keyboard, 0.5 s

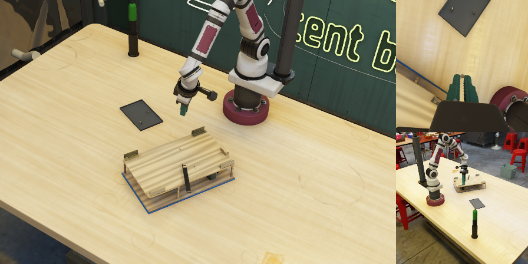R 17 1175 1438, -5 93 38, 39 -33 86, 6. Camera 1301, 4 66 75, 100 -5 0

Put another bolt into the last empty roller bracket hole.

> d52 f8 s33 k13 e28 j8 x6
